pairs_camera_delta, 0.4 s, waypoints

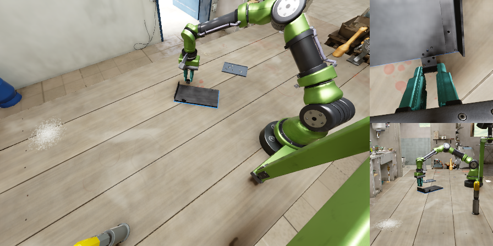R 21 -242 715, 0 52 86, -98 -17 10, 20. Camera 531, 0 -52 -85

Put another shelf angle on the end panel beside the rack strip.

position x=-1 y=+13 z=+5 grip=-8
